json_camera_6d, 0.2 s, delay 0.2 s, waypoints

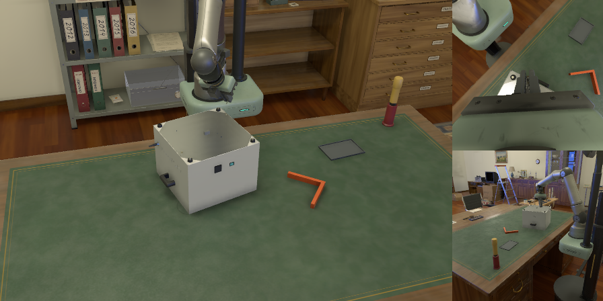R 5 -177 1674, 32 40 86, 87 23 -43, 6. Base. Camera 1065, 2 -82 -57
{"arm": {"position": [0.005, -0.177, 1.674], "rotation": [0.366, -0.890, 0.272, 0.873, 0.228, -0.430], "gripper": 0.006}, "base": [0.000, 0.000, 0.000]}

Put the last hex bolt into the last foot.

{"arm": {"position": [-0.084, -0.175, 1.655], "rotation": [0.522, -0.853, -0.018, 0.615, 0.390, -0.685], "gripper": 0.000}, "base": [0.000, 0.000, 0.000]}
